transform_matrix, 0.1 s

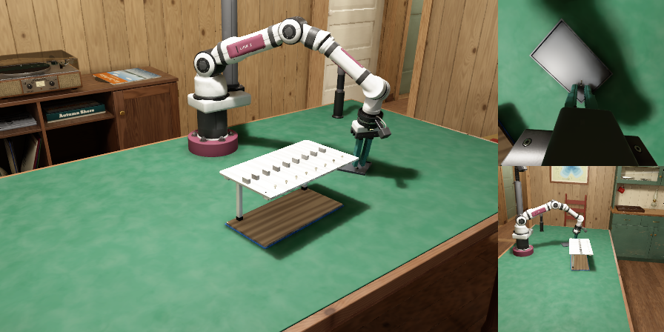R 415 265 29, -19 8 -98, 37 93 0, 13. Camera 1231 -710 570, -75 52 -41, 57 82 0
matrix: -0.908 0.374 -0.191 0.415 0.366 0.928 0.077 0.265 0.206 0.000 -0.978 0.029; gripper: 0.013

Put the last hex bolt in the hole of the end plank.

matrix: -0.904 0.382 -0.191 0.415 0.374 0.924 0.078 0.265 0.206 -0.001 -0.978 0.026
